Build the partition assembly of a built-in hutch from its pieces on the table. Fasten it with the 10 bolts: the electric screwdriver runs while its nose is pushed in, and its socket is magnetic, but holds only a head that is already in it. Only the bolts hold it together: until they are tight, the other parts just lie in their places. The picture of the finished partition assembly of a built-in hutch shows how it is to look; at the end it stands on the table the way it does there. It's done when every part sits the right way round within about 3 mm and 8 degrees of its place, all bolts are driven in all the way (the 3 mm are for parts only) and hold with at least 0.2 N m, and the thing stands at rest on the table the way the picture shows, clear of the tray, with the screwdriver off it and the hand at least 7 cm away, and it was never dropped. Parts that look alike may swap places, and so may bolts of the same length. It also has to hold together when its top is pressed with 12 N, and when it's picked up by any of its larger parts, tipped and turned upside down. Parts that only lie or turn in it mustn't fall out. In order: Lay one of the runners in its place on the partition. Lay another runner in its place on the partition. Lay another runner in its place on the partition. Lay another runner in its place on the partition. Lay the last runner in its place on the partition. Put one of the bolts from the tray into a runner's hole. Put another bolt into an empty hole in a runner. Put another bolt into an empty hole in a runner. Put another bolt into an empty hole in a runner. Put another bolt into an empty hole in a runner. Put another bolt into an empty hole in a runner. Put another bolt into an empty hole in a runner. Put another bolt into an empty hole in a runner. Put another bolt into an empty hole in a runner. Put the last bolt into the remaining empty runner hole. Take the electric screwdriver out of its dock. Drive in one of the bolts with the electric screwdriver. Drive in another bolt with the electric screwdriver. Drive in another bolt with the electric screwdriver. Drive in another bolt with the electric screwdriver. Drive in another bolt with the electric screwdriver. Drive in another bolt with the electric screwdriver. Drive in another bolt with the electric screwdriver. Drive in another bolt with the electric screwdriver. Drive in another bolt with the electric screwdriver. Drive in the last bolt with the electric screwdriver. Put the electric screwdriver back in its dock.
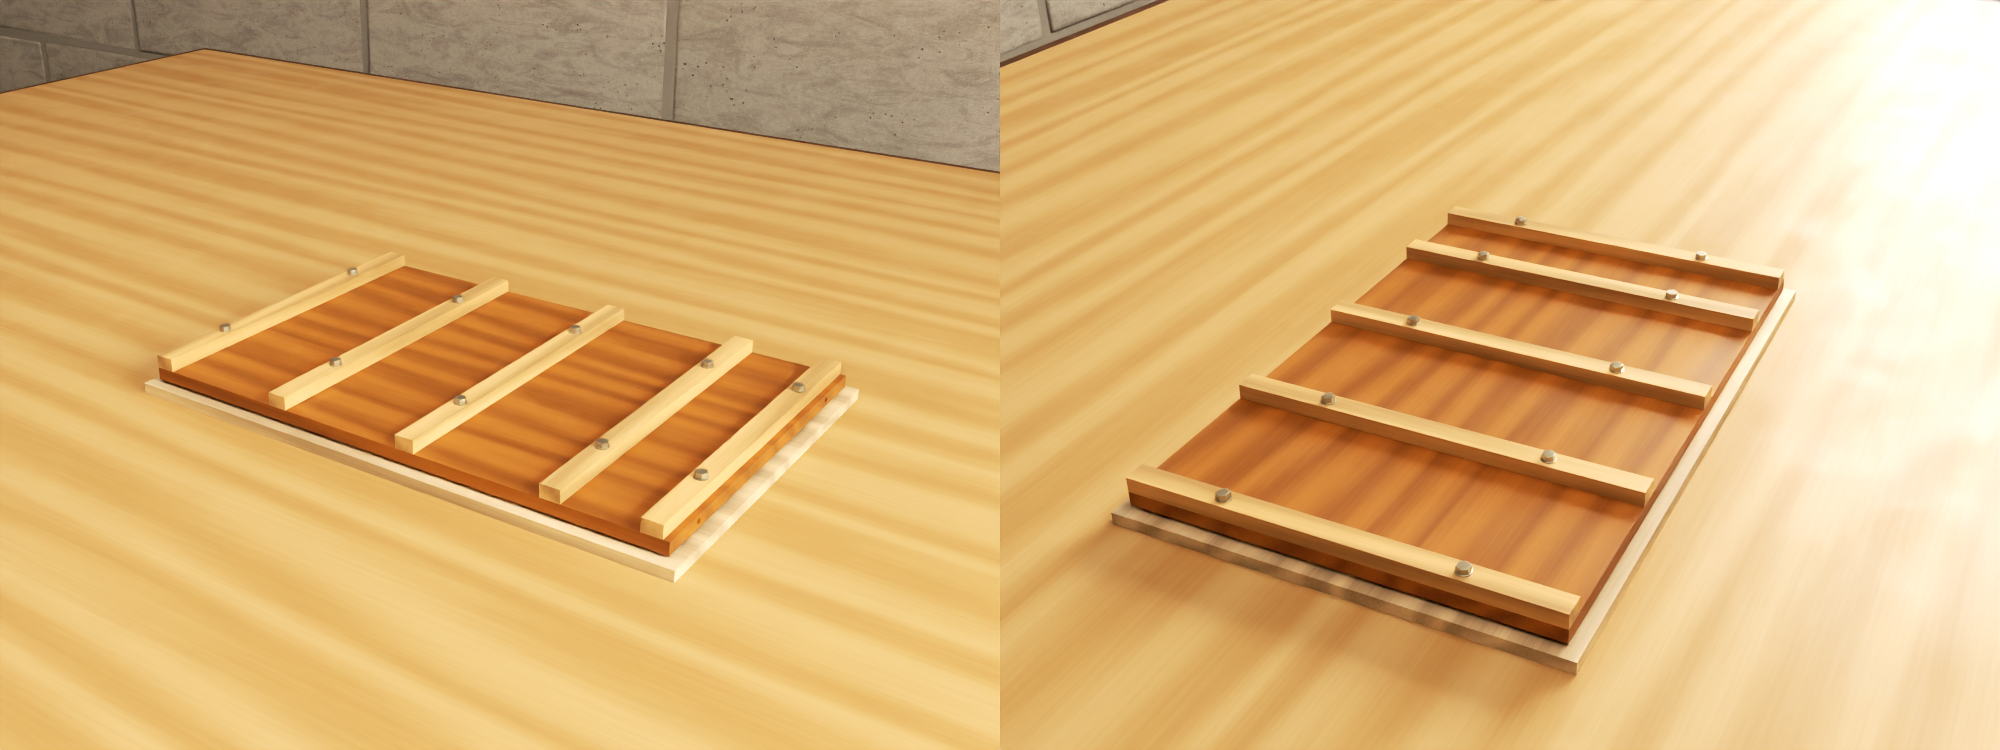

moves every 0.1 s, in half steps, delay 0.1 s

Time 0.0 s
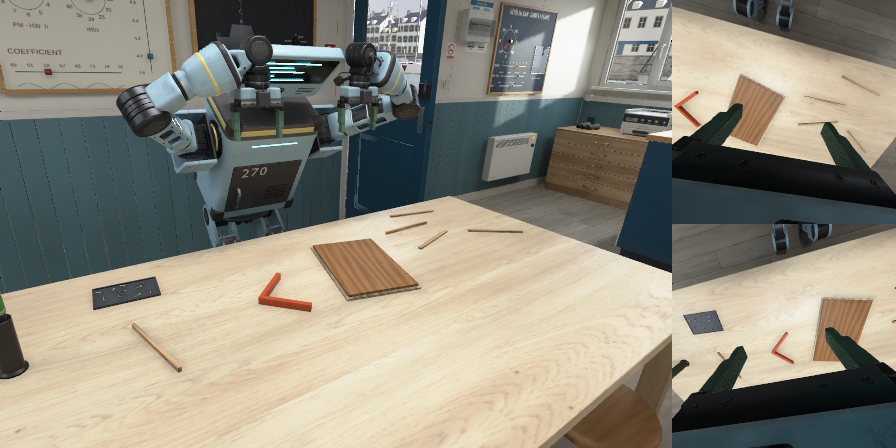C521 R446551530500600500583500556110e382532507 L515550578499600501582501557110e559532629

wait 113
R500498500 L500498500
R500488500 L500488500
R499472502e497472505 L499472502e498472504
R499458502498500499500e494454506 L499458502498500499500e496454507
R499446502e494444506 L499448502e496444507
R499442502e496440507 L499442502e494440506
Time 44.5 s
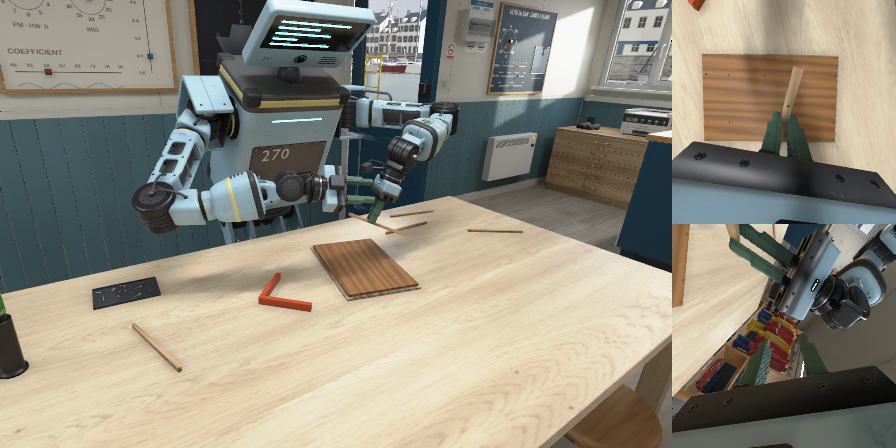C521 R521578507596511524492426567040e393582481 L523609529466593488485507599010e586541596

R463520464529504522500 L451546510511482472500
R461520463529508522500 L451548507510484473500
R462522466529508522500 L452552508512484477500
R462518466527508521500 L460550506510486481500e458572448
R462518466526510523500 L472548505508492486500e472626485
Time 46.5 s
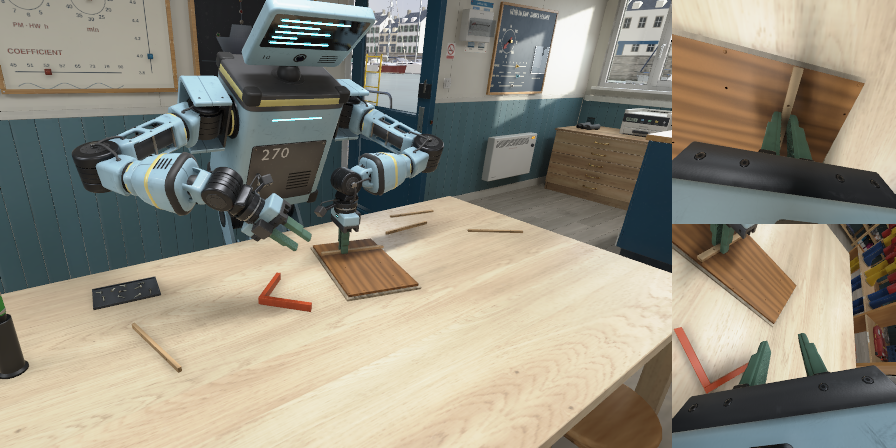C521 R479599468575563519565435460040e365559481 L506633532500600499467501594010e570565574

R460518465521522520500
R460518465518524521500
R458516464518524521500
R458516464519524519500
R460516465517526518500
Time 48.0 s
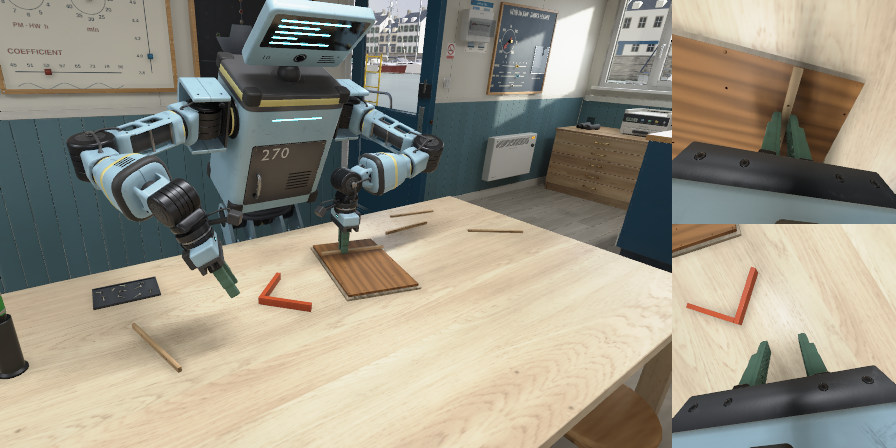C521 R445613438542590510526498404040e363554481 L506633532500600499467501594010e570565574

R460516465508532518500
R460516465507532517500
R462516466507532517500
R460516465507532517500
R459514462504532518500
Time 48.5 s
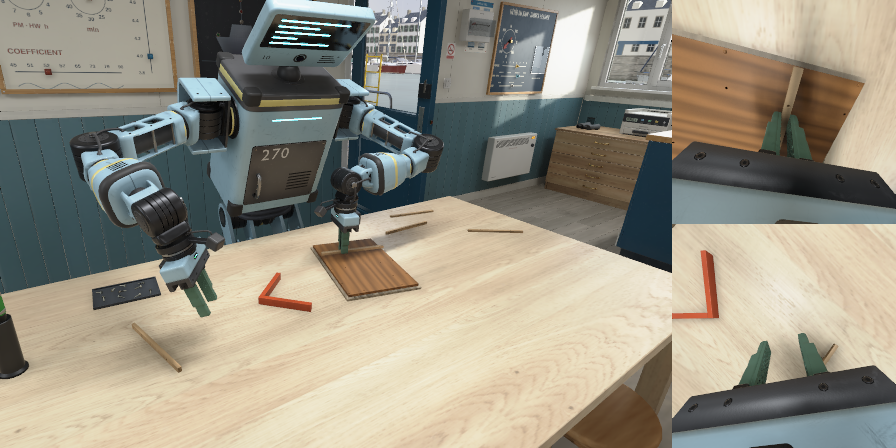C521 R434617428530595507496509400040e366554479 L506633532500600499467501594010e570565574

R457516461504532518500
R459516462503532515500e518494492
R458516464503532515500
R458514464500534516500
R459518467499534518500
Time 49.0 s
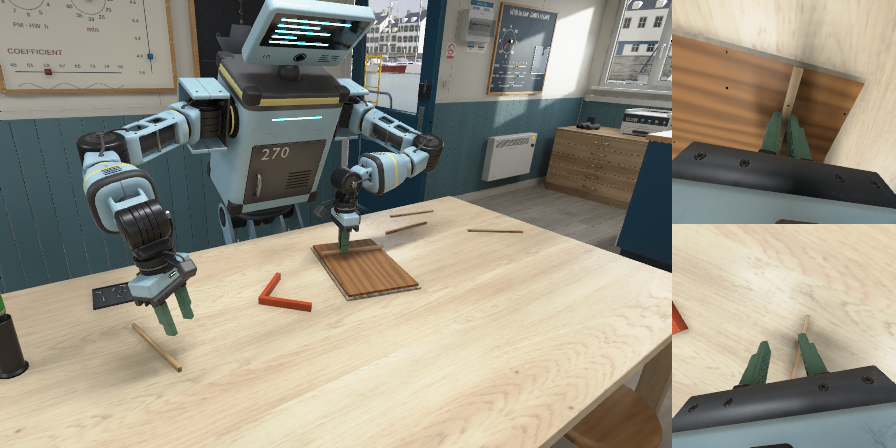C521 R423621417516599504464510407040e370553477 L506633532500600499467501594010e570565574

R460516465499532515500
R460520465499532515500
R466524470498528512500
R474524477499520511500
R483524486498514508500
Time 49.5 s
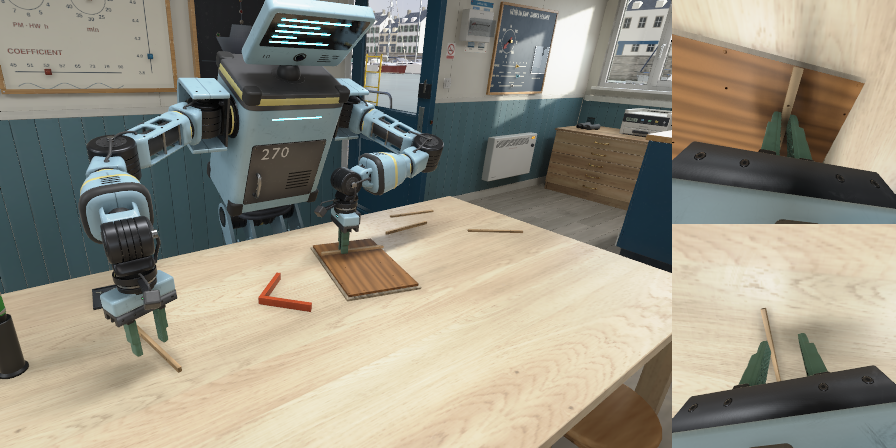C521 R412627408503600501437502422040e377555475 L506633532500600499467501594010e570565574

R492524493
R496518498
R501510498
hold
hold
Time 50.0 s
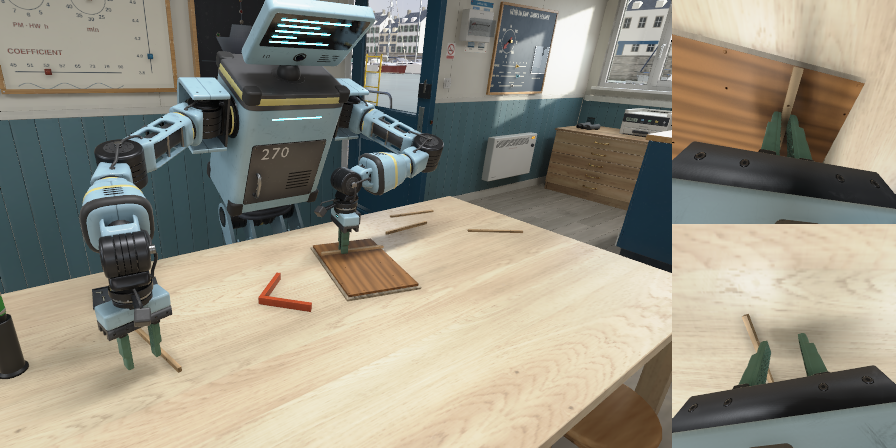C521 R409632406499600500432499427040e380557475 L506633532500600499467501594010e570565574

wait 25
L500502500
L499504502
L499506502
L500506500
L500506500
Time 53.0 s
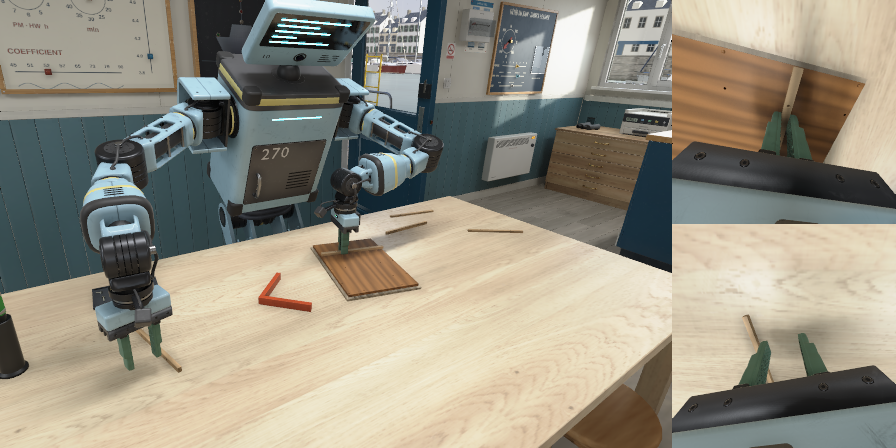C521 R410632406499600500432499426040e380557474 L506634532500600499467501594010e569566574

L500506500
hold
hold
hold
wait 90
L500502500500500500515
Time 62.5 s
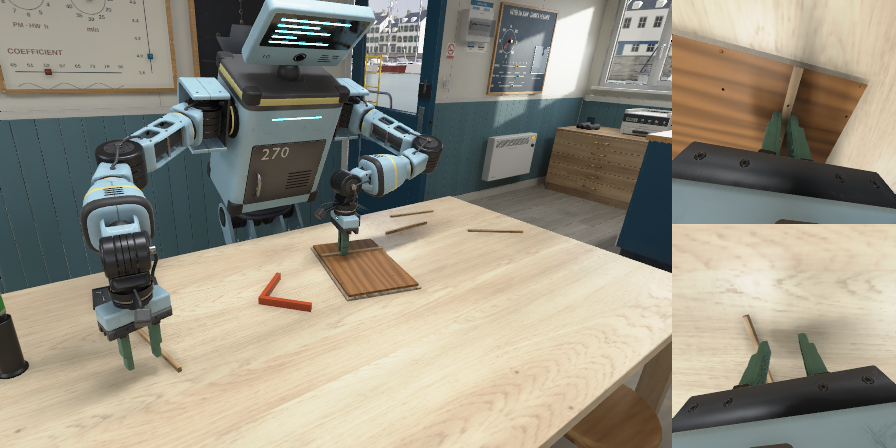C521 R410632406499600500432499426040e380557474 L506635532500600499466501594010e569566574

L500502500500500500514
hold
L500500500
R503500506500500500488 L500496500
R515504522 L500486500
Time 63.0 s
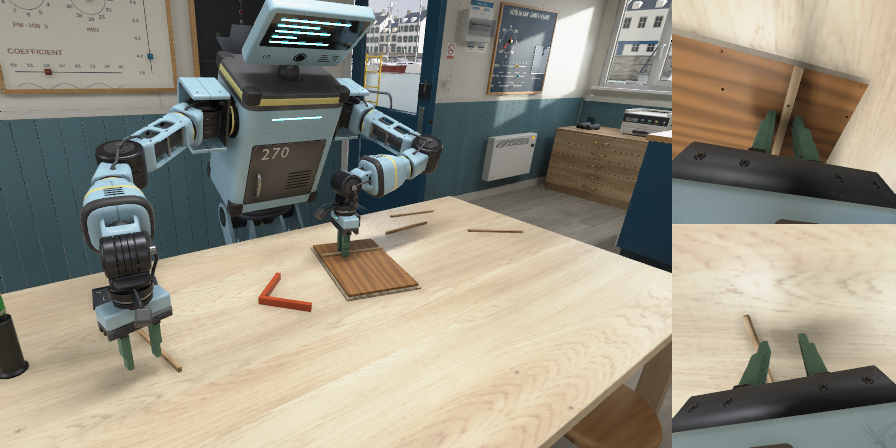C521 R410632406499600500432499426037e380557474 L506635532500600499466501594024e569566574

R526510537 L499470502
R529516543 L499446502
R527520538 L499434502e506482497
R515524519 L500446500
R504524505 L502468501
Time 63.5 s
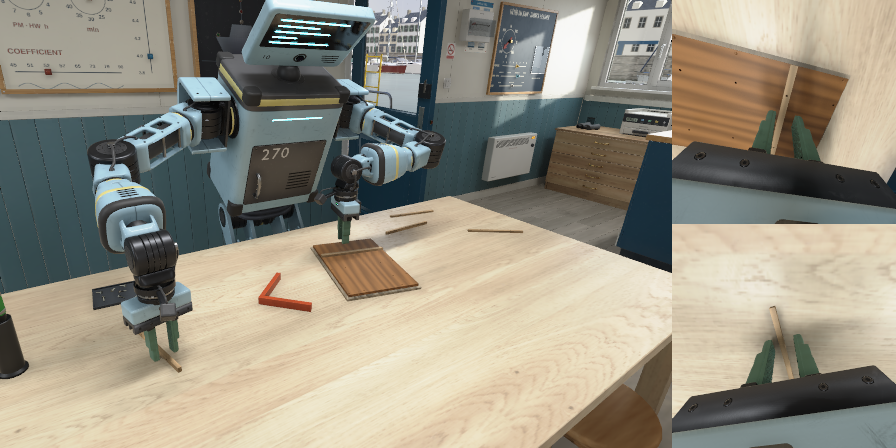C521 R416635415499600499432499426028e375558476 L505625532500600499467501594024e571562574

R501514498
R502506501 L500498500
hold
R500500500500502500472
hold
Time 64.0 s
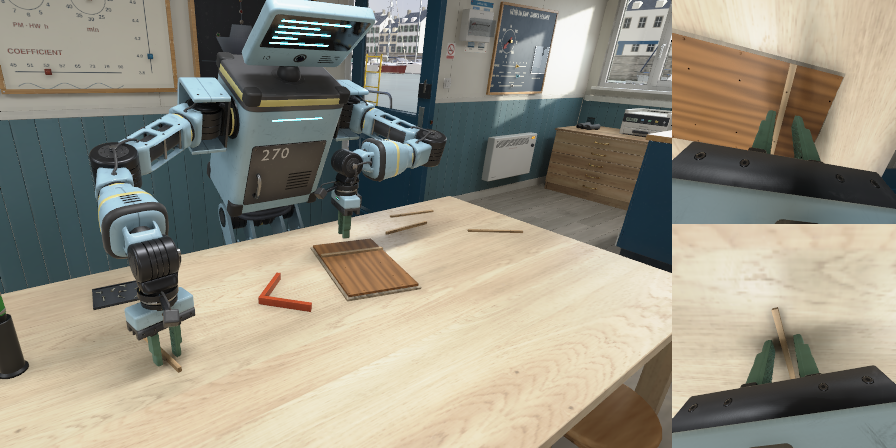C521 R417639416499600500432499426028e376560476 L506620532500600499466501594024e571561574

hold
hold
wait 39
R498496499
R497488501
R499476502
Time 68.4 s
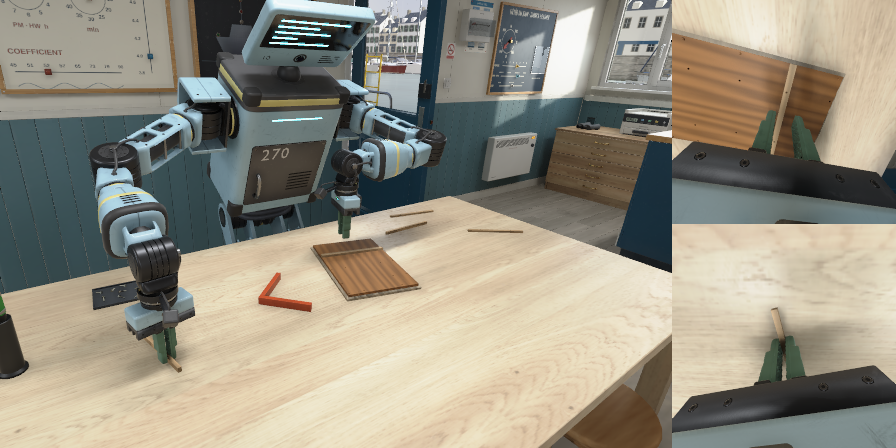C521 R417639416499600500432499427007e376560476 L506620532500600499466501594024e571561574

R503464504500502500500
R507456508496510503500
R512456516494518506500
R519466524493524508500e491478500
R524478527493530510500
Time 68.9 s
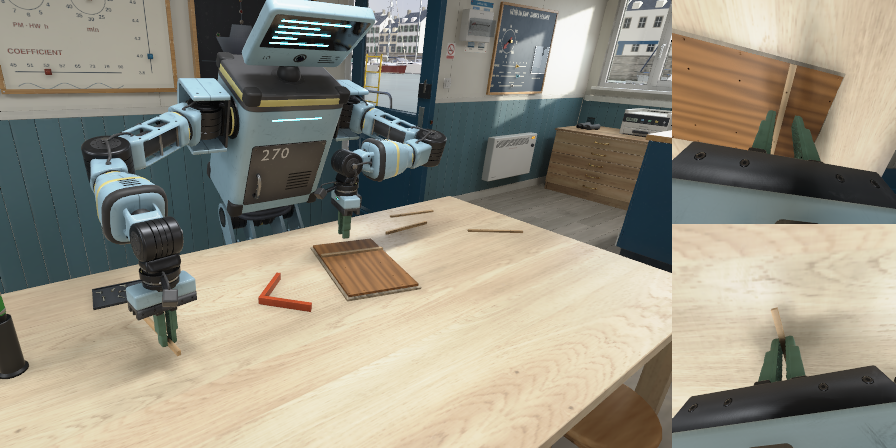C521 R418629417497600497427496432007e372555477 L506620532500600499466501594024e571561574

R527484530493534512500
R529490531493534512500
R526490532493534512500
R525490534495534513500
R525490534495534513500
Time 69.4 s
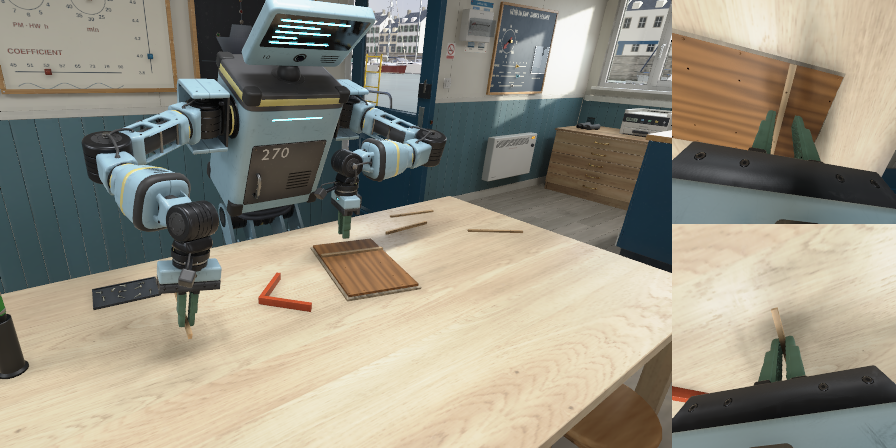C521 R424624426485599492411483458007e373553476 L506621532500600499466501594024e571561574

R525492534497534514500
R527492535498534512500
R528492536500536513500
R527492535500536513500
R527492535500534516500
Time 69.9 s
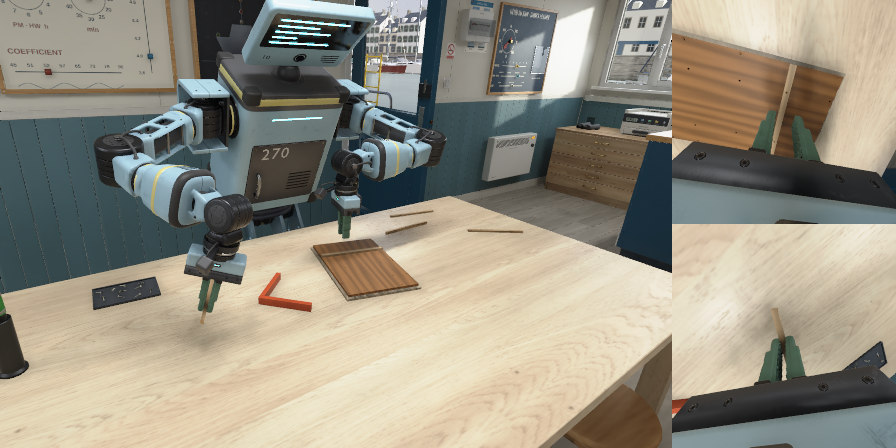C521 R431622434472596495405472486007e381554473 L506620532500600499467501594024e571561574

R527492535501534514500
R527492538501534514500e541500491
R527492538503534515500
R529490538504534514500e544496494
R529490538505534512500e544484494
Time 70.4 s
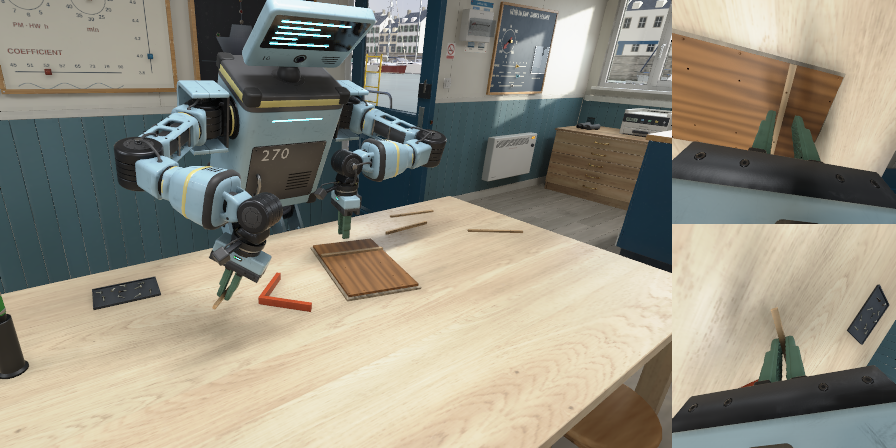C521 R439620445458590509412457520007e393555471 L506621532500600499466501594024e571561574

R529492538506534514500e544476494
R527492538507534513500e544478494
R527490538507534513500e539476496 L501498498500500500516
R531488539508534511500e538476498 L498496495498502499500
R531490539508534511500 L496494491496502498500
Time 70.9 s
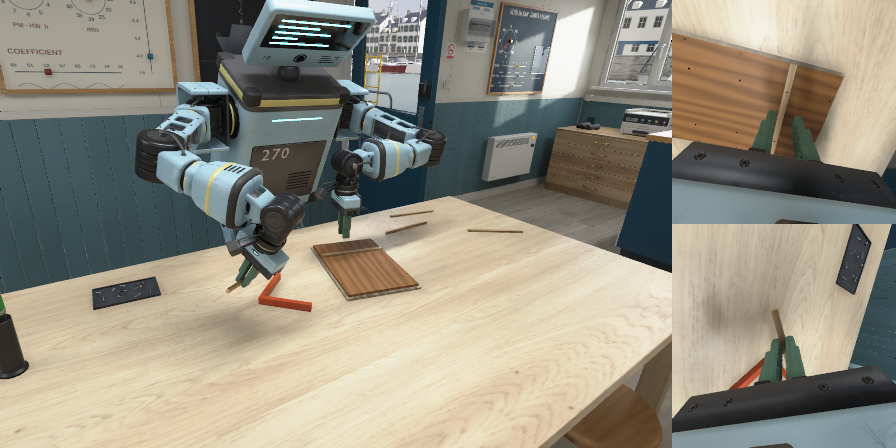C521 R447617456453584528428446544007e404549470 L506620532500600499467501594025e571561574

R534488539509534509500e530492503 L489480478488506496500
R532492542512534511500e530490503 L482468465482510495500
R531488539511534508500 L476454451476516494500
R531490539511534508500 L474448443473518492500
R535488537512534507500 L472440437468518492500
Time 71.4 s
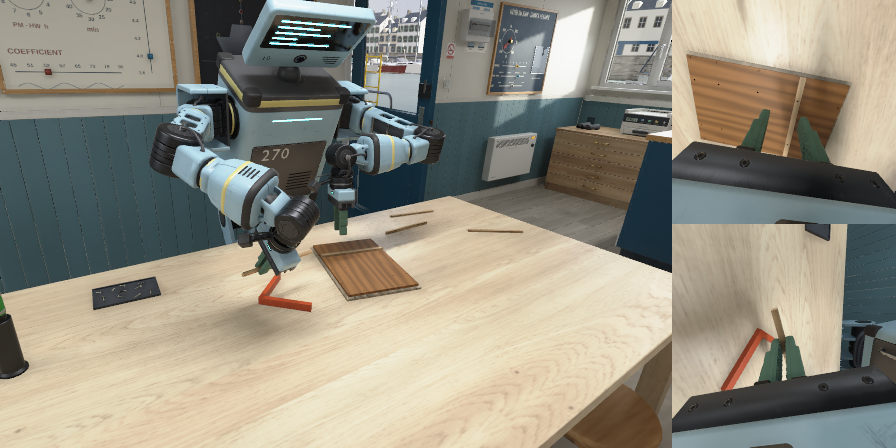C521 R455614466457577548449436557007e412547470 L503615526502599489472511595040e568557569

R535490537512534507500 L472442435469520495500
R535490537512536507500 L469446431468520496500
R534490539513536505500 L468452428467518498500
R535488537513534505500 L469468427470518500500e480486482
R535488537514534503500 L476486430476516498500
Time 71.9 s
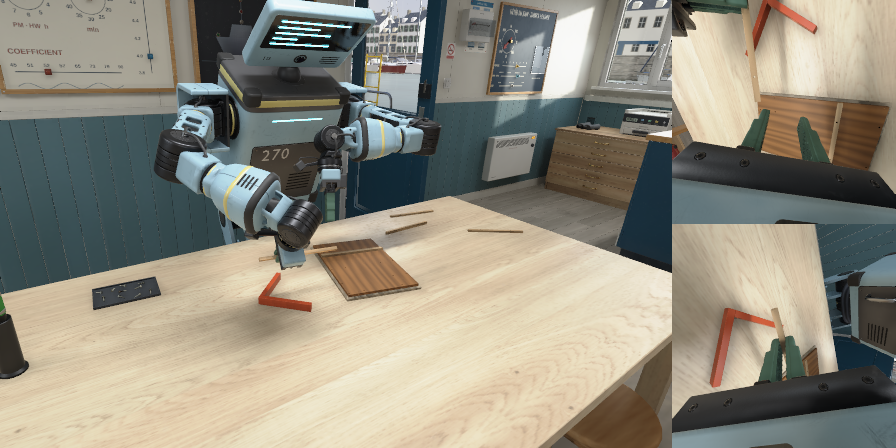C521 R465611478473567570476426562007e413550470 L494599506503590457493543590040e563551562

R536488535514534503500 L485504444482510499500
R534488534514534503500 L492520459490506501500
R530488528513530500500 L497524471
R524490522510524499500 L499524481498500499500
R517494516505514498500 L499518490
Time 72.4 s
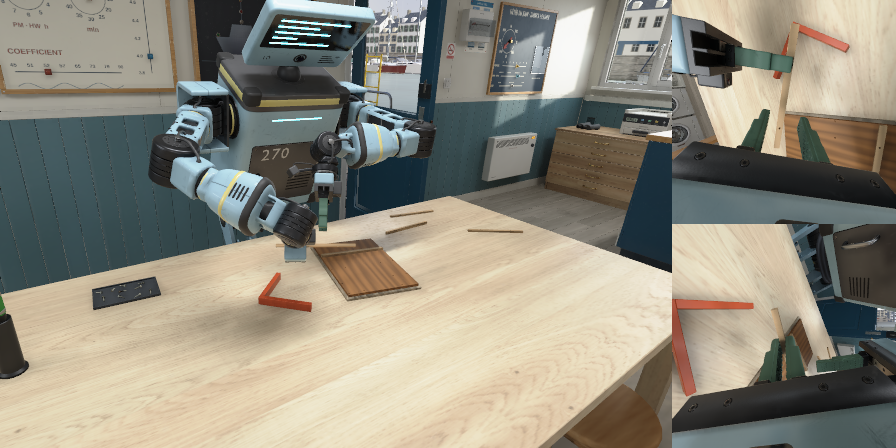C521 R474608487495556582497417556007e410553470 L490600492498584445501555584040e559552559

R508498507503506499500 L499510497
R504500502 L501502498
R500500500500502500500
hold
hold
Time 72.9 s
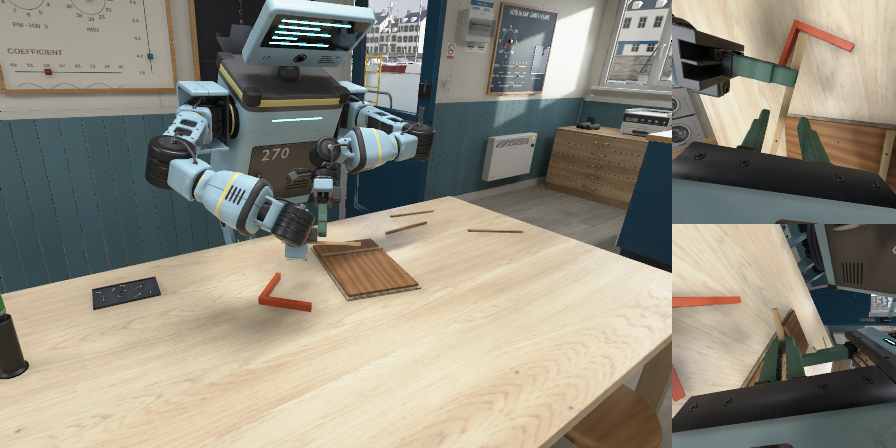C521 R477607489501554584501416554007e408553470 L490602491499583445501555583040e558554559

hold
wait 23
L498502499500500500488
L499504493
L498508487
L496514486e493502496
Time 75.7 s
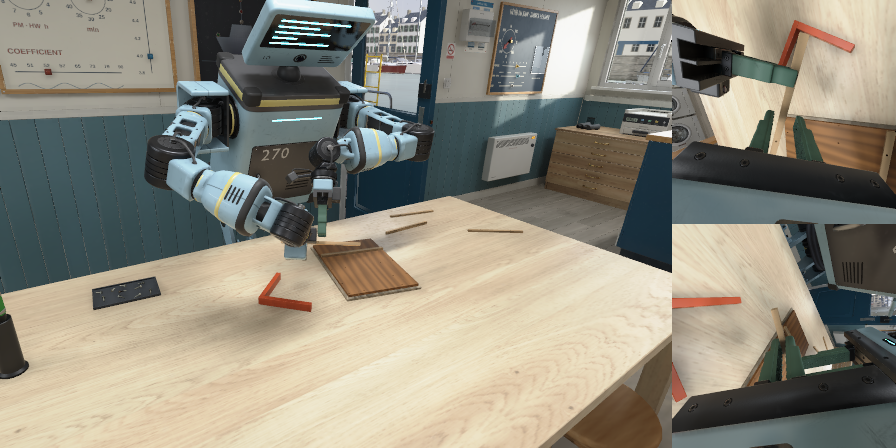C521 R477607489502554584501416554007e408553470 L490603490499583445501555583028e558554558

L498518487500502500500
L499514490
L499510497
L500504500
L500504500
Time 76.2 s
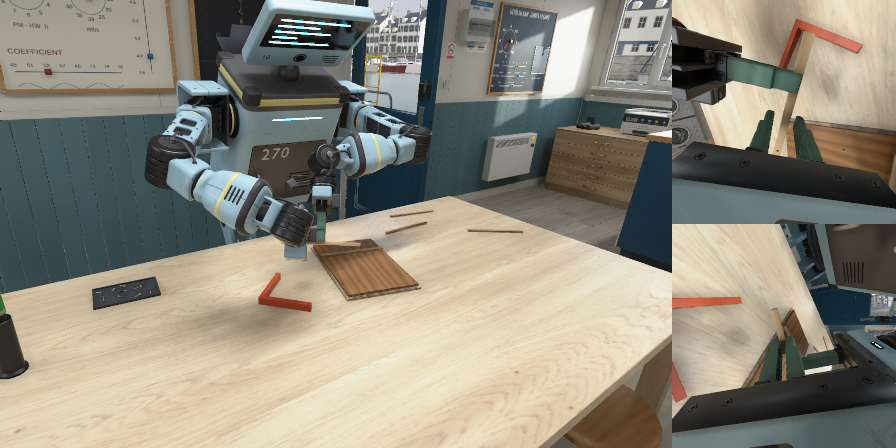C521 R477607489502554584501416554007e408553471 L489606487499583445501555583028e556555557

hold
L500500500499500502472
hold
hold
hold
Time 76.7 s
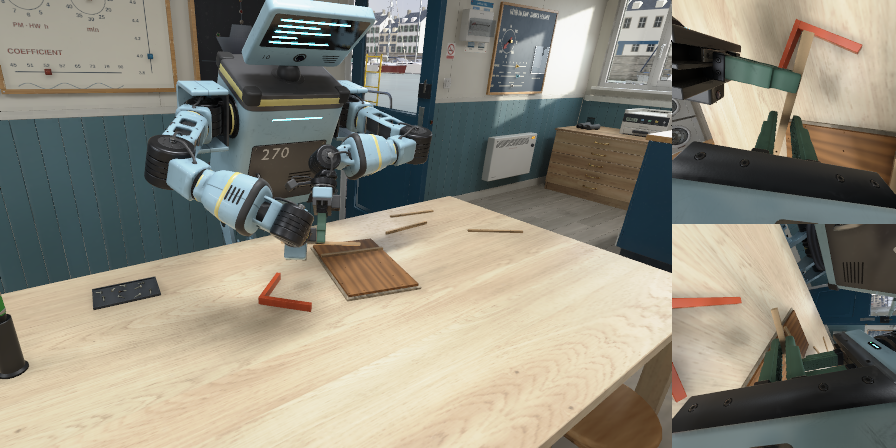C521 R477607489502554584501416554007e408553471 L489607487498583444501556583020e556556558

hold
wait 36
R502500501500500500519
hold
hold
hold
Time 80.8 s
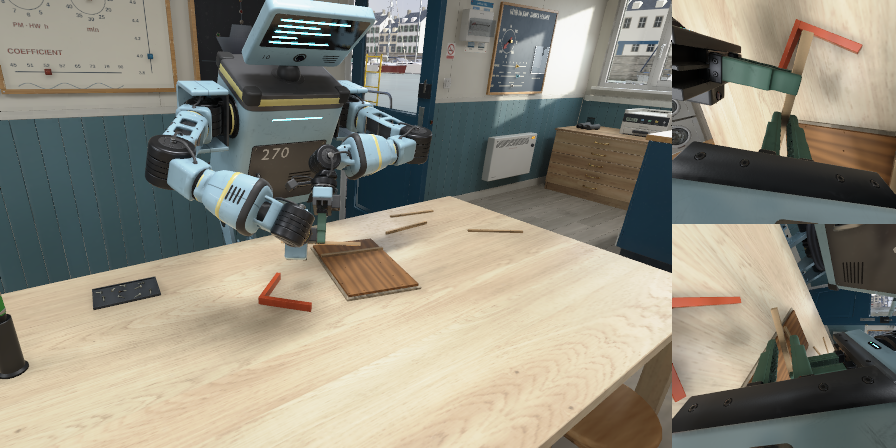C521 R477607489501554584501416554018e408553471 L489607487498583444501556583010e556556558

R498500499
R500498496
R501494489
R501486478501500498500 L499498502
R498476470502500496505 L499492506
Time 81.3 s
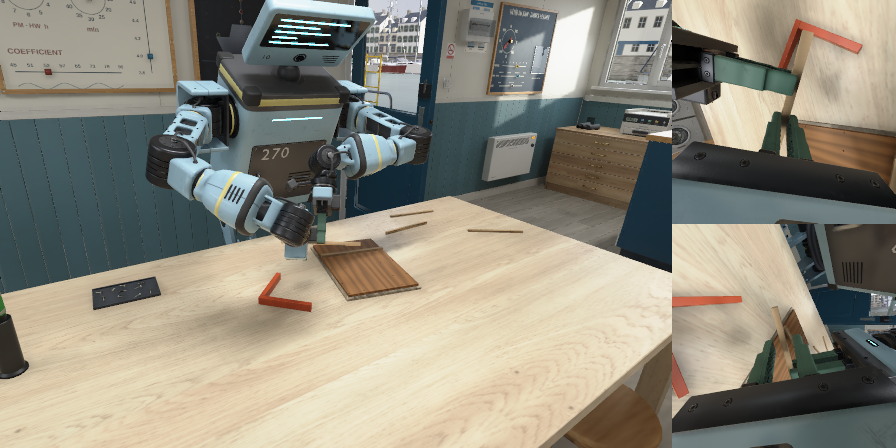C521 R477606488502554584501416554026e408553471 L489607487498583444501556583010e556556558

R501468469506502489500 L499484511499500502500
R504464475508502481500 L500480513497500505500e512512511
R505468487510504473497 L497482510495498513500e516536520
R505470498513506468500 L497488505491498520500e516554529
R502474508514506466500 L495494497488498526500e516566538
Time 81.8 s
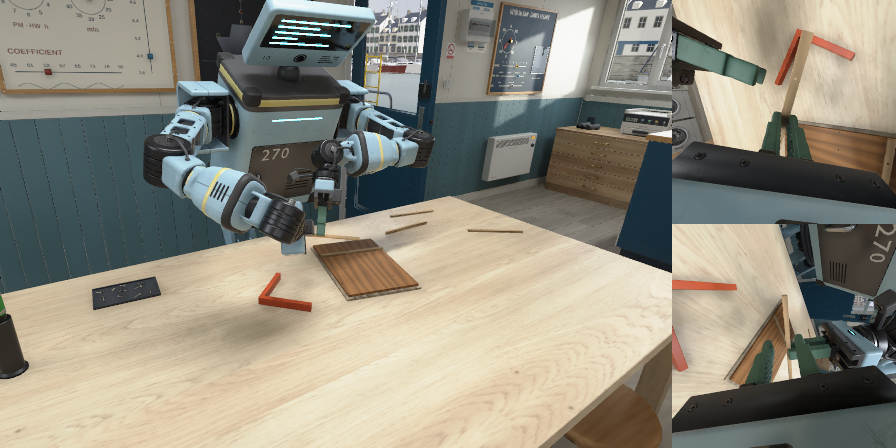C521 R478598481512547587488413548028e407553470 L489602490493581442496558582010e559559560

R504476514514506466500 L495502493484498530500e513576543
R504478514514506466500 L494506490483496532500e508578548
R504476514514508466500 L494504490481496531500e500578550
R504474514515508465500 L494502490481498531500e492578553
R504478514515508465500 L496506491481498531500e486580556
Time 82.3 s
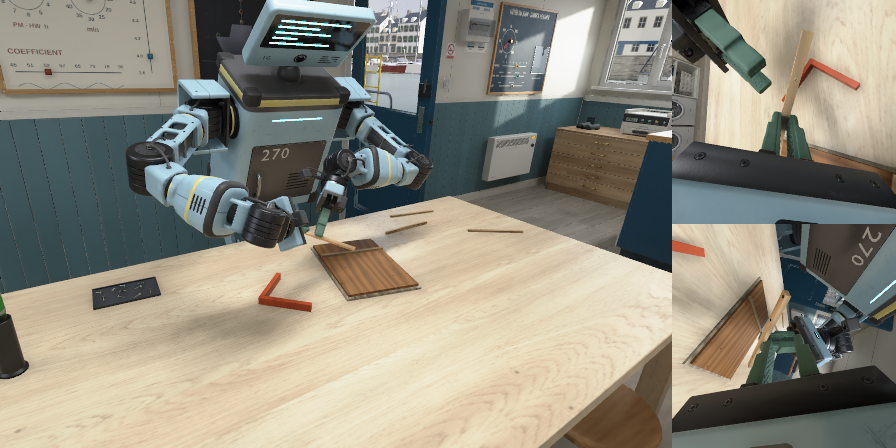C521 R479591484529531591465415540028e397557471 L487603488475569432479565573010e561579572

R504478514512508465500 L497502489479496530500e480576555
R503478515511508467500 L498502492480496525500e475570555
R505478521512510470500 L497502494481496522500e472562548
R509480525511510472500 L498500495484496517500e470550538
R513486530507506479500 L500500496490498510500e477534526
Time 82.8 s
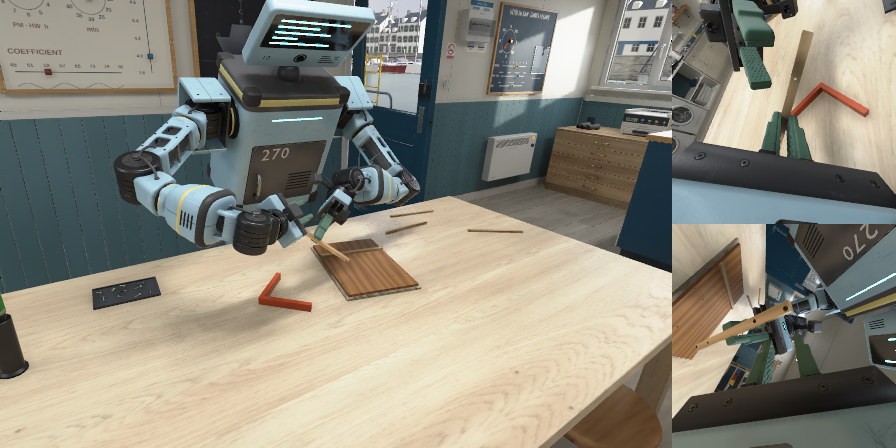C521 R480585490544507590441427534028e389563474 L486603486462545420458569559010e555598586

R514490528505504487500
R514496525 L500500500499500502500
R509500521 L500500500
R507500513
R504500505
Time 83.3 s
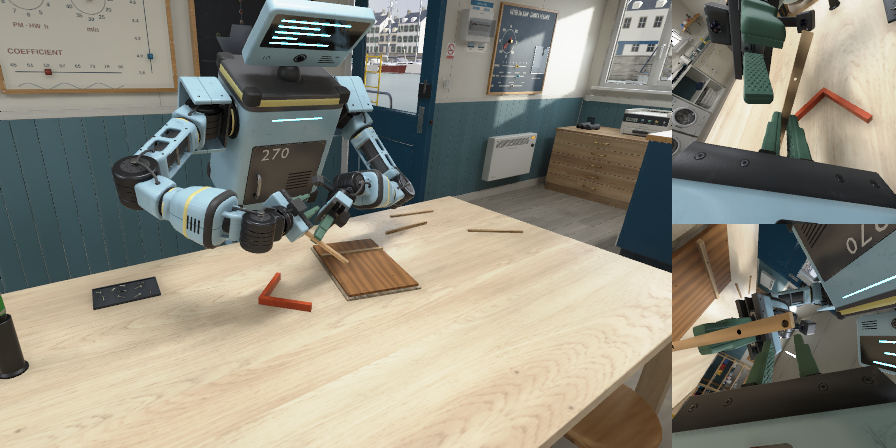C521 R483583497546500589435431534028e388566475 L486603485460541418456569557010e552602590

hold
hold
R500500500
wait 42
R498500499
R497500496 L501498503
R493500487 L504496509
R487500477 L507494517500502500500
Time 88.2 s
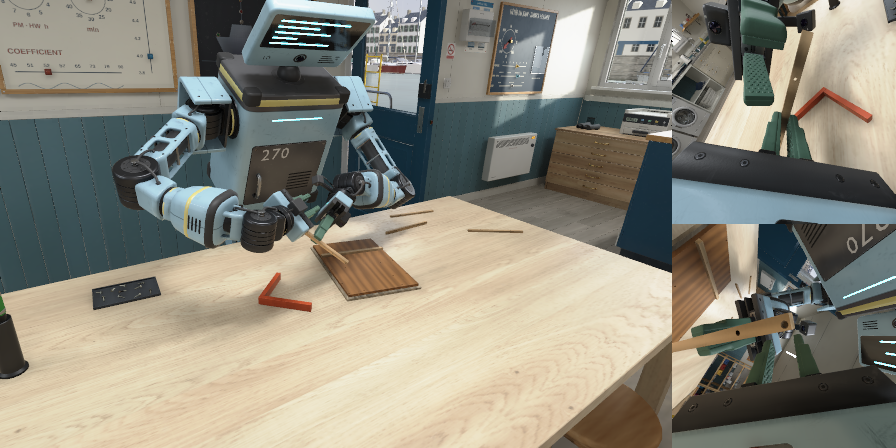C521 R483583497546501589436431534028e388566475 L486603486460542418456569557010e553602590

R482502470495500502500 L507494524503508499500
R481506467487500507500 L507496529505516498500
R481510467481500510500 L505500528507524495500
R485516474475500514500 L504506527508530493500
R486520479471500516500 L501510528511534492500
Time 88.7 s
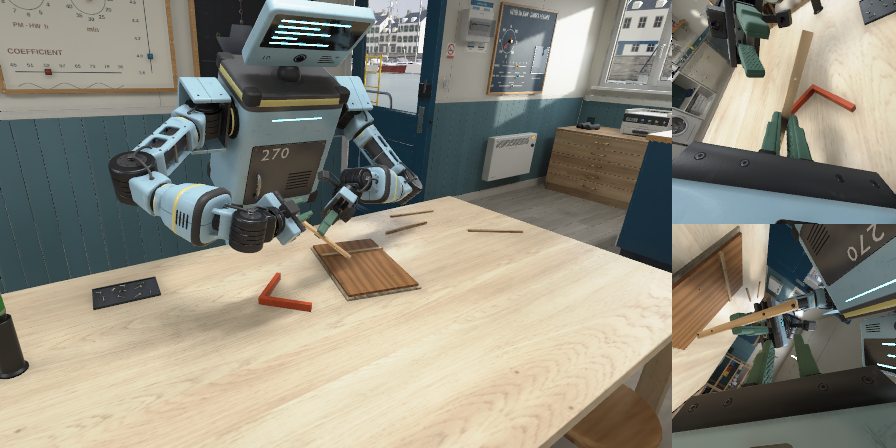C521 R479584490546508589438432538028e386563474 L488602491454544423461568562010e560597592

R489518483468500517500 L500512530511534492500
R491516484471500516500 L500512530509534491500
R492516485475500514500 L503512529509536491500
R493512487481500510500 L504510531509536491500
R495508493487498507500 L504510531508536489500
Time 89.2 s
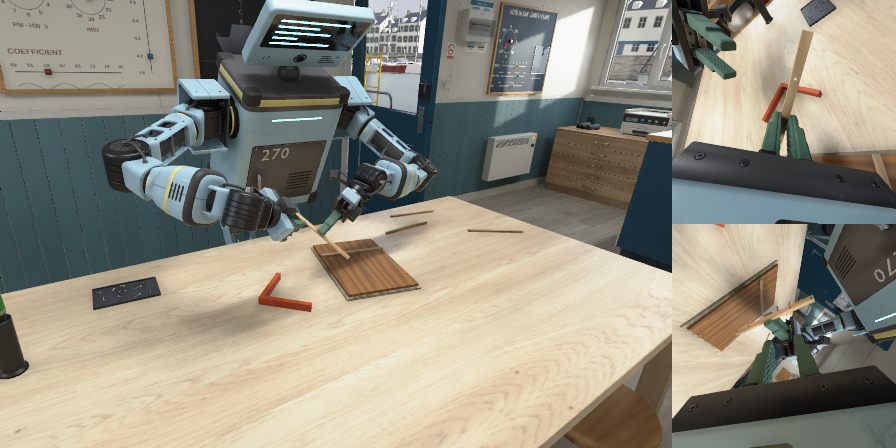C521 R476589484543537582447436556028e384556473 L488605499437554444488564576010e570585590

L502510530507536488500
R500502500 L503508529506534489500
L505510528507534488500
L507512529505536487500
L507510529504534488500
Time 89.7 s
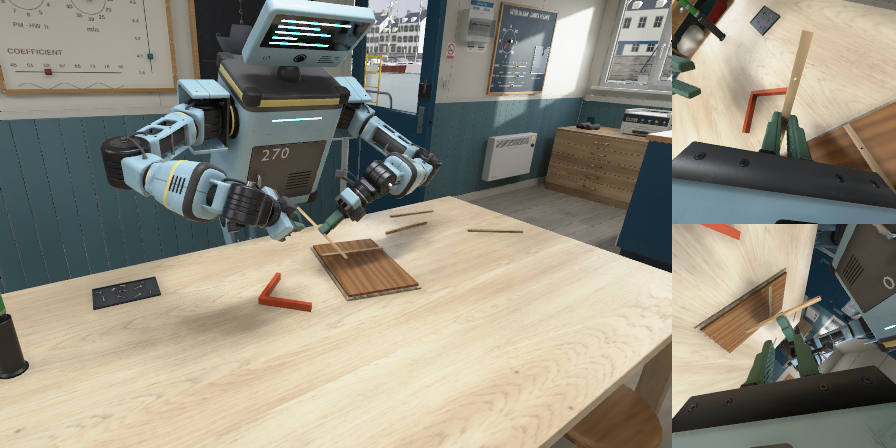C521 R475590483540545580449439561028e385554473 L489608508429565474524558578010e572579586

L506510531502534488500
L506510531503536486500
L509510530503534486500
L509508530500534487500
L509508530498534487500
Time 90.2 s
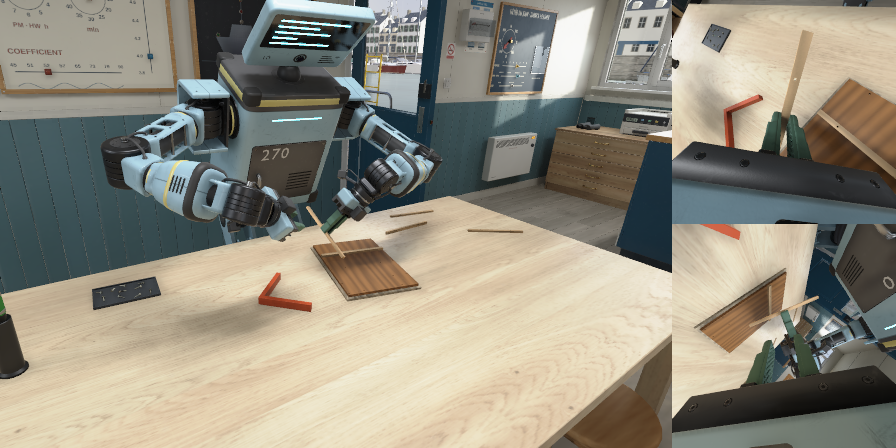C521 R475590483540545580449439561028e385554473 L491610516432573497552552568010e571576582

L510510528498534487500
L510510528499536486500
L509510525498536487500e495480479
Re498492499 L509510525498534487500
L510510528495534488500
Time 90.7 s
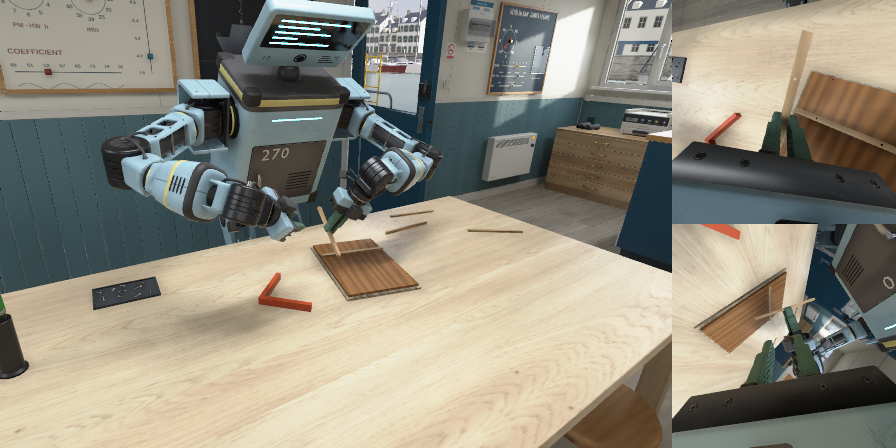C521 R475590483540545580449439561028e385554473 L494613524444581516577545545010e569572577

L510508528493534487500
L511508526493534487500
L510508524494534490500
L511508522494534490500
L511508522491536491500
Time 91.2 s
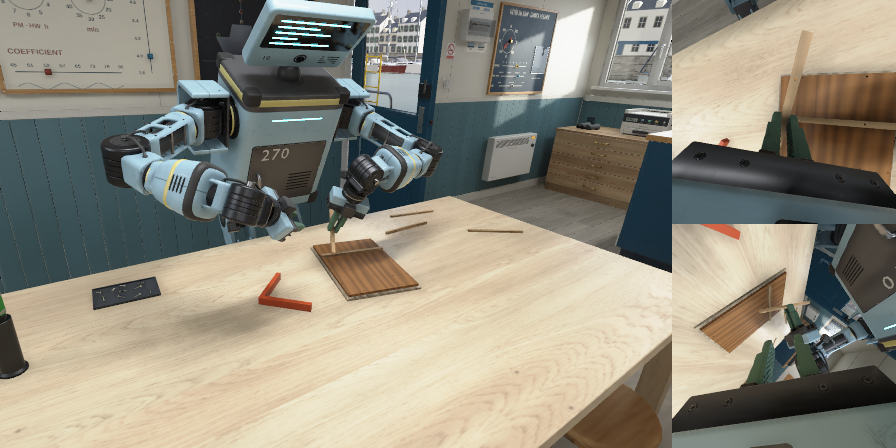C521 R475590483540545580449439561028e385553472 L497616532462588528593536512010e569569575

L510508524490536490500
L512510525491534491500
L511510522490534493500
L509510521490534493500
L511510522489534492500
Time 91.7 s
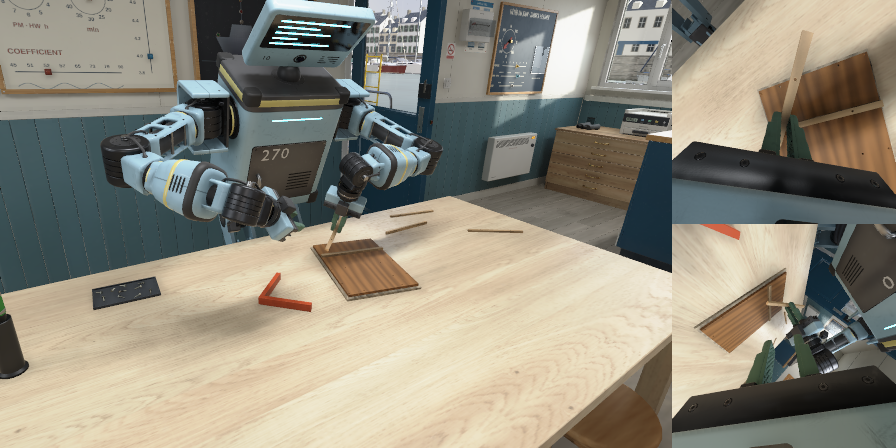C521 R475590483540545580449439561028e385554472 L500618538480593530593528478010e569567573

L511508522488534493500
L511508522488534496500e508488507
L507508520488534496500
L507508520488534498500
L507510520488534498500
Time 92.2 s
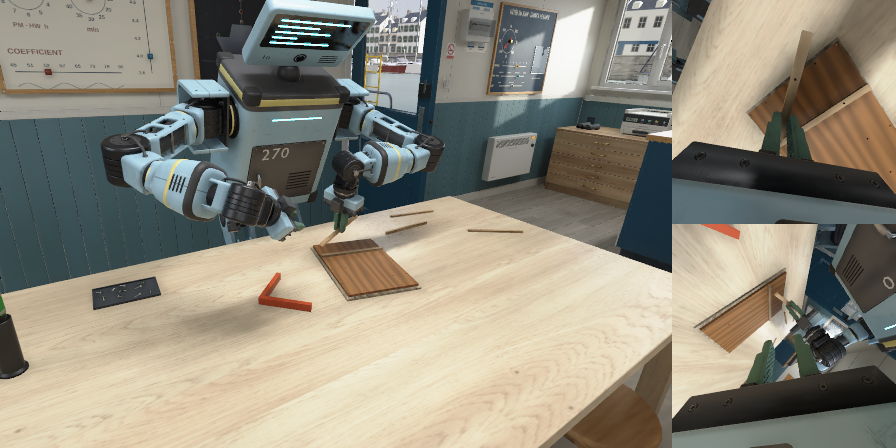C521 R475590483540545580449439561028e385553472 L503621544494597524582518446010e570565575

L509508521488534498500
L507506520487534500500
L507506520488534501500
L506508519488534501500
L506510519487534502500
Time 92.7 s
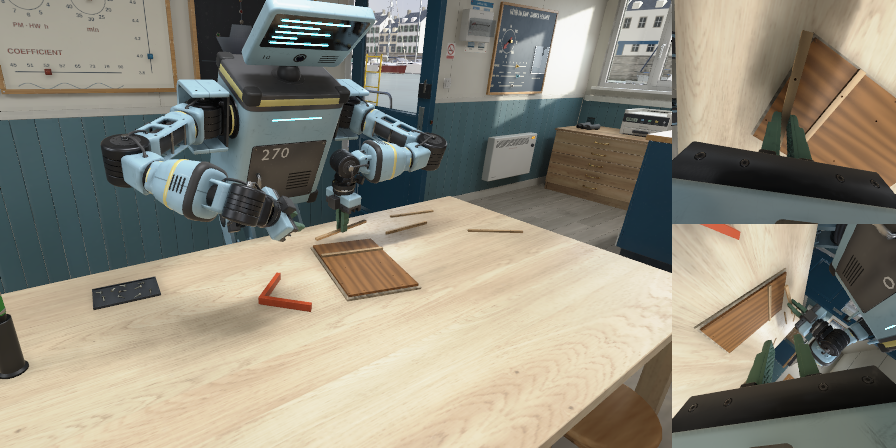C521 R475590483540545580449439561028e385553472 L505623550501599512560509421010e573565579

L506516519489532503500
L505524516490528501500
L502530513493520501500
L499530506495512502500
L498528504
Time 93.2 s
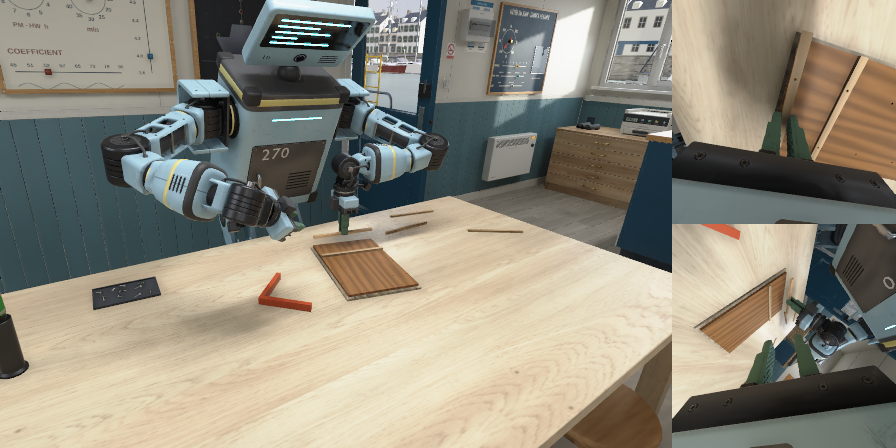C521 R475590483540545580449439561028e385553472 L507627554501600503537502407010e576566584

L501524503
L500514500
L500506500
hold
hold
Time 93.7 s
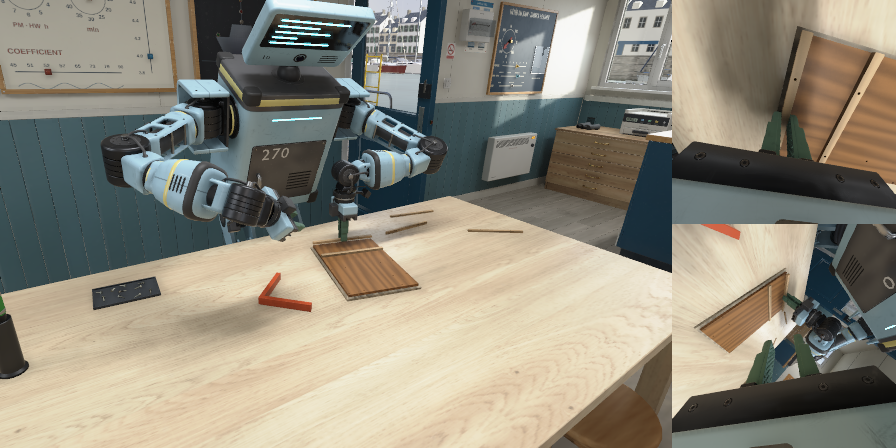C521 R475590483540545580449439561028e385553472 L506633555501600501534501406010e576569586

L500500500
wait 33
L500500500500502500500
L500502500
L500504500
L500506500e502496496
L501506498
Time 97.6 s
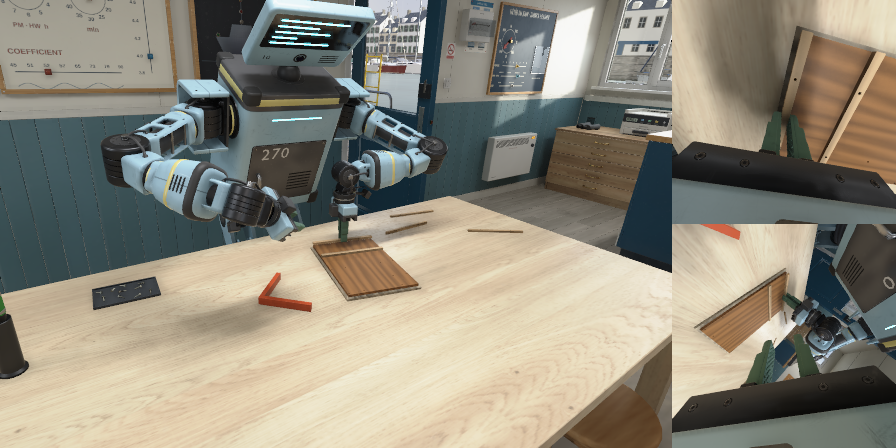C521 R475590483540545580449439561028e385553472 L506634555501600501533501406010e576569586

L501506498
L501506498
hold
hold
hold
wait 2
